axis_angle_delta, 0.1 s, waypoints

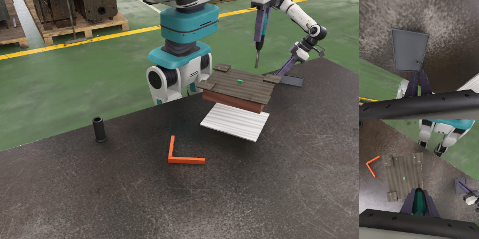R 477 -94 351, -1 0 -100, -7 100 0, 27. L 434 242 44, -40 -31 -87, 60 -80 0, 8. Base. Camera 1045 -1125 802, -56 58 -59, 72 69 0

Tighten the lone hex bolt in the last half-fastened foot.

right position: 5.0 2.1 -0.9; rotation: 0.00 -0.04 1.00 22.7; gripper: 0.0
left position: 0.1 0.0 -0.1; rotation: 0.51 -0.86 -0.05 0.7; gripper: 0.9
base: 0.0 0.0 0.0
